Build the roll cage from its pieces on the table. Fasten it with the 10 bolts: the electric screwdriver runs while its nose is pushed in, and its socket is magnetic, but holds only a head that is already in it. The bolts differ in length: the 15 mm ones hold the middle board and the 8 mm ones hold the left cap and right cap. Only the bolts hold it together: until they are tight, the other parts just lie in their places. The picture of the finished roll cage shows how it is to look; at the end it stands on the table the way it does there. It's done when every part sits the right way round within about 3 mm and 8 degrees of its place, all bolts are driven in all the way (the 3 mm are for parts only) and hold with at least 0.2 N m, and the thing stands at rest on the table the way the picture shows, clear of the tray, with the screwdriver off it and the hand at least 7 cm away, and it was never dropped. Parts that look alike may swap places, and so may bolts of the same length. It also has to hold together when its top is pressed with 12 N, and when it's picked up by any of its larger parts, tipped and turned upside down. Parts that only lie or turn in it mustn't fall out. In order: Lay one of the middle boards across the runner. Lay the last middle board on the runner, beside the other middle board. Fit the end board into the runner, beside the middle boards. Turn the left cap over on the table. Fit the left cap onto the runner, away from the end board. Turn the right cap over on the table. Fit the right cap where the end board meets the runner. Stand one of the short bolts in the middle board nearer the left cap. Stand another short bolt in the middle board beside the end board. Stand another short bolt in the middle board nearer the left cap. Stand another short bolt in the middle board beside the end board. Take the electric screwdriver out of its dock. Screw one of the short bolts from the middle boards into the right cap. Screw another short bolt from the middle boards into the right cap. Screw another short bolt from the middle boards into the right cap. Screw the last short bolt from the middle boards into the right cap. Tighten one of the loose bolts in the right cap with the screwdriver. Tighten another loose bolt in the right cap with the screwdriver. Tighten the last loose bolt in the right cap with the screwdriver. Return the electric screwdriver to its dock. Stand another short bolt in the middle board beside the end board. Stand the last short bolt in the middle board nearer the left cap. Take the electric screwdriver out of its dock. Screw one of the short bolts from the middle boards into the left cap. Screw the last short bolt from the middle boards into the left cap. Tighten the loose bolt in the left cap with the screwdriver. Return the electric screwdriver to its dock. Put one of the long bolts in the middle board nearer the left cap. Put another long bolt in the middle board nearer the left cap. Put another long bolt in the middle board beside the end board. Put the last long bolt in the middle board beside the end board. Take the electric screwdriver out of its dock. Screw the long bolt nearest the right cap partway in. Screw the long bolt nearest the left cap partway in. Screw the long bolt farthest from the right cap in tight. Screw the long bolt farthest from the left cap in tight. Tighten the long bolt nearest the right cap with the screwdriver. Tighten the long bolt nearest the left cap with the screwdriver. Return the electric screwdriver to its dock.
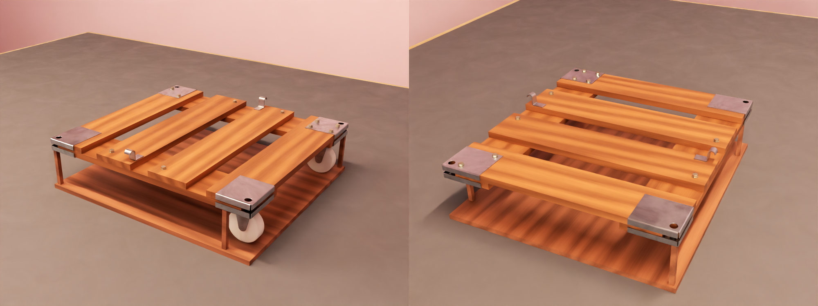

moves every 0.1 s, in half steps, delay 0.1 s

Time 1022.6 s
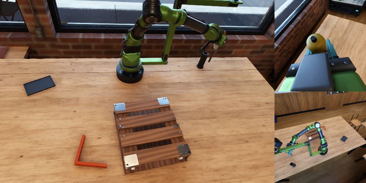C548 R624632467559557556569500427040e517575422

R481508405500524500500
R481506403500524500500
R477504404500524500500
R474504406500524500500
R472504407500524500500e464496506
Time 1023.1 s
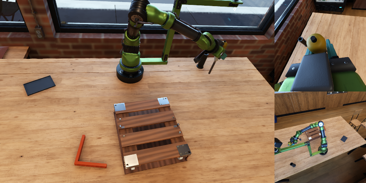C548 R619633441571557541551500414040e505574420

R470504407500524502500
R466506406500524502500
R466506406500524500500
R462504407500524500500
R459504409500524500500
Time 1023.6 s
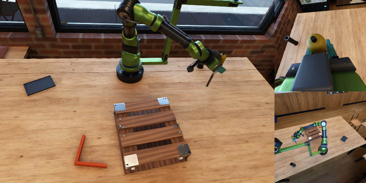C548 R611635416578557525530500405040e496574421

R457504410500524500500
R455504412500524500500
R453504411500524500500
R450502413500524500500
R450502415498524500500
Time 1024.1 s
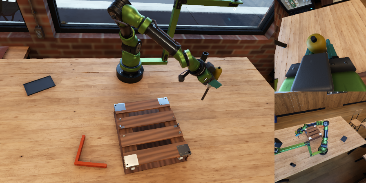C548 R599636391582557507508500400040e488575422

R449504417498524500500
R447506416500524500500
R443504419500524500500
R440504421500524502500
R440504421500526502500e495498505
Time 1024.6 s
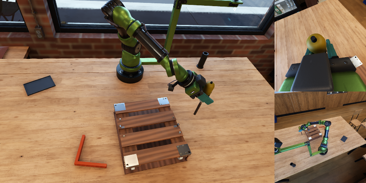C548 R585637369581557488486500401040e482577422

R443504425500524500500
R441504433500522500500
R449506445500518500500
R460506458500516500500
R475504476500510500500
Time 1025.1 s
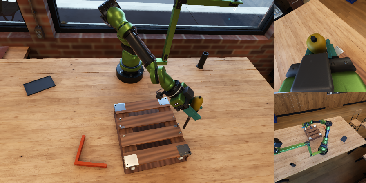C548 R569639350577557472465500406040e479578422

R488504489
R497502497
hold
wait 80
R500500500
R502506502502502500500
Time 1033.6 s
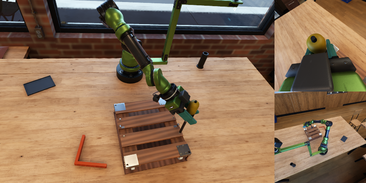C548 R566640346575557468461500408040e478578422

R503512505
R503510505
R502506502
R500504500
R500506500
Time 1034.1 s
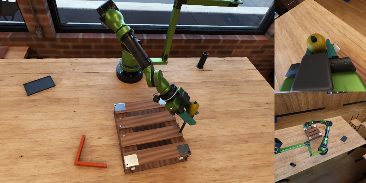C548 R566642347575558468461501408040e478579421

R500506500
R500508500
R500510500
hold
R498508500
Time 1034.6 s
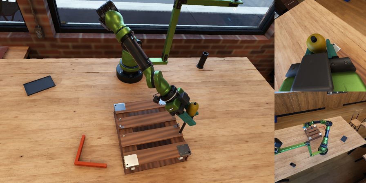C548 R567643347575558468460501408040e478579420

hold
hold
R498506498
hold
hold
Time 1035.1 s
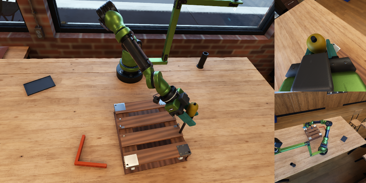C548 R566644347575558468460501408040e478579420

R500504500
hold
hold
hold
hold
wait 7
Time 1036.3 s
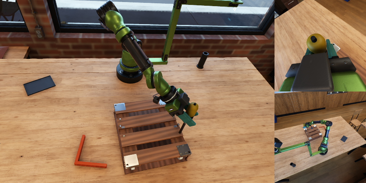C548 R566644347575558468460501408040e478579420

hold
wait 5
R500506500
hold
R500508500
hold
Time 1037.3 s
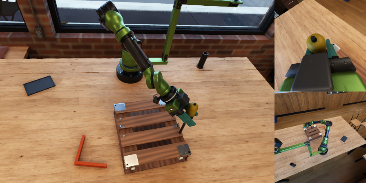C548 R566644347575558468460501408040e478579420

R500508498
hold
R498508500
hold
hold
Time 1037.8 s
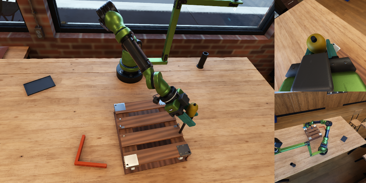C548 R566644347575558468460501408040e478580420

hold
hold
hold
hold
hold
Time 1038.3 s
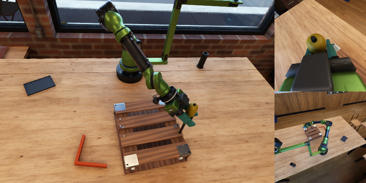C548 R566644347575558468461501408040e477580420

hold
R500504500
R500502498
R500500498
R498498498
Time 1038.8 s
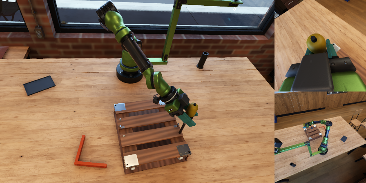C548 R566644347575558468461501408040e478580420

hold
hold
R500500500
hold
hold
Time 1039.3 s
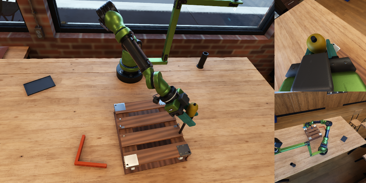C548 R566644347575558468461501408040e478580420

hold
hold
hold
hold
hold
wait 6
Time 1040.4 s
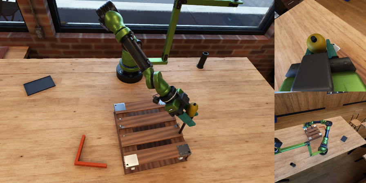C548 R566644347575558468461501408040e478580420

hold
hold
hold
hold
hold
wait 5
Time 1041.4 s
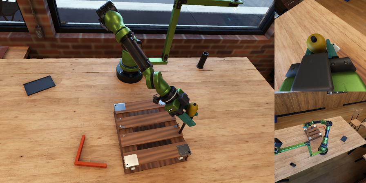C548 R566644347575558468461501408040e478580420

hold
hold
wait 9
R499492504500498500500
R497482512500494500500
R492468533500488500500
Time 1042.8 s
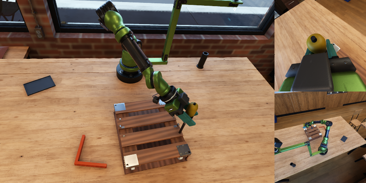C548 R566643347576558469461501408040e477580420

R490460553500484500500
R487470565500480500500e484482544
R486488571500476500500
R487506565500476500500
R492516554502480500500
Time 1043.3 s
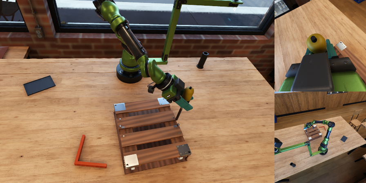C548 R563637362580558482478500402040e473576430

R496516536502486498500
R498512516
R499506504
hold
hold
